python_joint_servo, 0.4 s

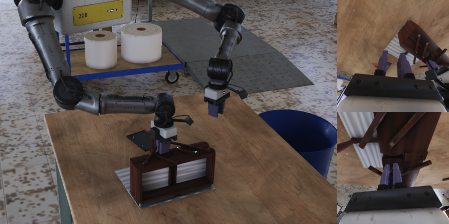R joints 40 4 -70 72 39 -86 151, 468 37 181, -1 0 -100, 100 -2 -1, 6. L joints 57 47 -81 98 65 -78 -112, 490 258 278, 0 0 -100, 28 -96 0, 26. Torso joints 583. Base. Camera 1778 -906 1174, -71 52 -46, 58 81 2
right.servo_j([0.702, 0.077, -1.214, 1.257, 0.684, -1.501, 2.637])
right.gripper.move(0.006)
left.servo_j([0.987, 0.824, -1.413, 1.718, 1.140, -1.359, -1.955])
left.gripper.move(0.026)
torso.move(0.583)
base.move(0.000, 0.000, 0.000)

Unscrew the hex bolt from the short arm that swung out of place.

right.servo_j([0.778, 0.103, -1.344, 1.262, 0.787, -1.434, 2.093])
right.gripper.move(0.000)
